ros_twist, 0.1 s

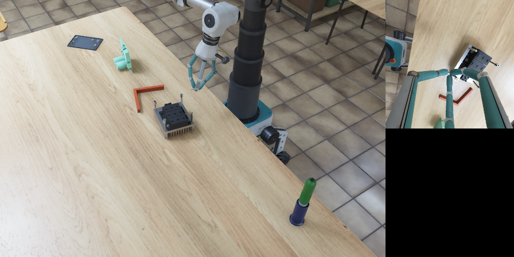R 425 186 130, 23 -5 -97, 96 -19 23, 6, tips 0 -11 199, 8 4 198, -8 4 198. Base. Camera 1099 1176 1141, -39 -58 -72, -84 54 1

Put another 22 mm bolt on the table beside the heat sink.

twist: {linear: {x: 0.002, y: 0.002, z: -0.074}, angular: {x: 0.00, y: 0.00, z: 0.00}}
gripper: {position: 0.000}
thumb: {thumb_x: 0.000, thumb_y: 0.000, thumb_z: 0.000}
index: {index_x: 0.000, index_y: 0.000, index_z: 0.000}
middle: {middle_x: 0.000, middle_y: 0.000, middle_z: 0.000}
cmd_vel: {linear: {x: 0.000, y: -0.004}, angular: {z: 0.00}}
